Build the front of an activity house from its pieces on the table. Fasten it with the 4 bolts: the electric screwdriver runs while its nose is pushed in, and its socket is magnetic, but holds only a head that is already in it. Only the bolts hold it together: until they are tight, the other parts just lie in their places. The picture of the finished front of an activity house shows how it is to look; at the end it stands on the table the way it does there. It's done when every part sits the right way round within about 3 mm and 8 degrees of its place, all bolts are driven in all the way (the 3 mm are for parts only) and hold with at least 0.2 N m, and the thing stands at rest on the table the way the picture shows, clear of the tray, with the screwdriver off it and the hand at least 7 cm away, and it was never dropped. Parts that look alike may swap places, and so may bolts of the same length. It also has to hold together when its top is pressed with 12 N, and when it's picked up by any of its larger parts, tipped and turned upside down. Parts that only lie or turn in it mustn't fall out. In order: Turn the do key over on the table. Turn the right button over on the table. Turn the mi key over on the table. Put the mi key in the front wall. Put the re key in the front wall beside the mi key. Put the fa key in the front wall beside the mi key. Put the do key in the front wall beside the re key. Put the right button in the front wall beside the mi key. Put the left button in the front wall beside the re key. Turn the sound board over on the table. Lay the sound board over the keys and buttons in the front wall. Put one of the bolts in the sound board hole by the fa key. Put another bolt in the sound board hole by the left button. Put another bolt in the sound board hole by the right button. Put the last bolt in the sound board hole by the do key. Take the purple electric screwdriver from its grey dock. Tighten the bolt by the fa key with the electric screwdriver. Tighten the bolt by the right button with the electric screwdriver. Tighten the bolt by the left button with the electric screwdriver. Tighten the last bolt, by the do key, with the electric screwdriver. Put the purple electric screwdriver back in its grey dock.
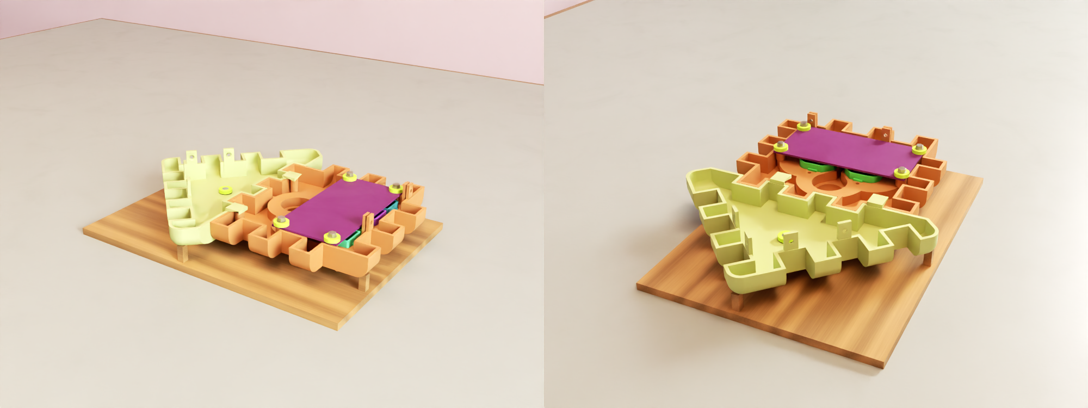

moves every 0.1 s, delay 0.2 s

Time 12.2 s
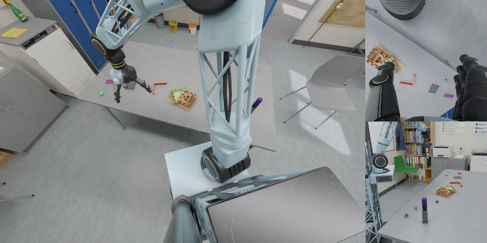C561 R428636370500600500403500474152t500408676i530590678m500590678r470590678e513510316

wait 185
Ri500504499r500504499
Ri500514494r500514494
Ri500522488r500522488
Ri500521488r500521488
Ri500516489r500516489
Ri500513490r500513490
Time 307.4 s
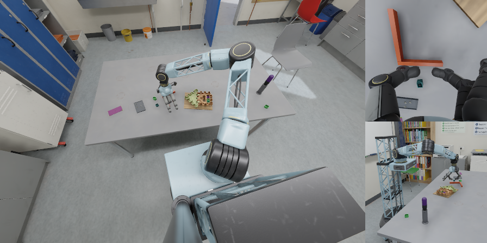C561 R460709414498600501552502415025t500474658i530625657m500523660r470624657e566600394

R472501491500495499500
R482501493
R491500496500498500500
hold
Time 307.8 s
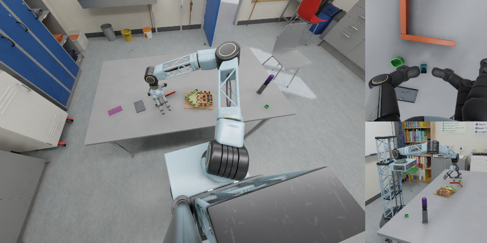C561 R446709409500600500559500419025t500474658i530625657m500523660r470624657e554601396

hold
hold
hold
hold
hold
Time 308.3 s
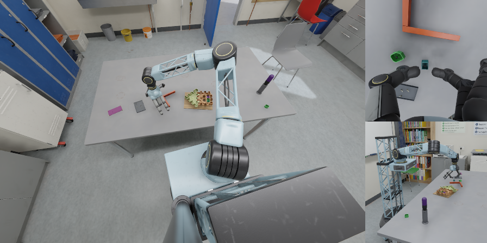C561 R445709409500600500560500420025t500474658i530625657m500523660r470624657e553601396

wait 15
R499504501500499500500
R499509501
R499513500500498500500e499510502
R500513499
R500510499
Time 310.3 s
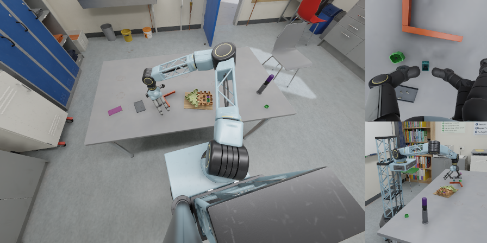C561 R445713409500600500562500421025t500474658i530625657m500523660r470624657e553603397

R499506500
R500503500
hold
Rt500503500m500498500
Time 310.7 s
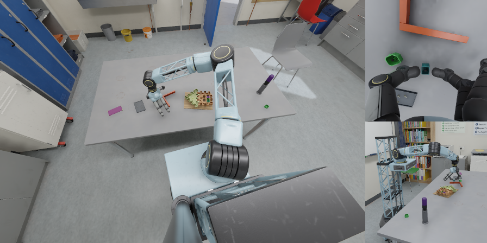C561 R445716409500600500562500421025t500474658i530625657m500523660r470624657e552605397

Rt500506500m500495500
hold
Rt500505500m500495500
Rm500495500
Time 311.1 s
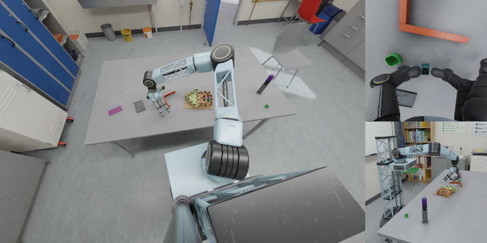C561 R445716409500600500562500421018t500479658i530625657m500519660r470624657e552605397

Rt500503500m500495500
Rt500503500
Rt500500499i500499501m500498499
Rt500502497i500495504m500495497r500495504
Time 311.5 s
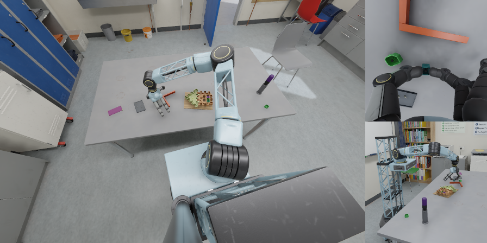C561 R445716409500600500562500421012t500481659i530625657m500516661r470624657e552605397

Ri500493506m500494496r500493506
Rt500504497i500492506m500493496r500493506
Ri500492506m500493497r500492506
Rt500505498i500492506m500494497r500492506
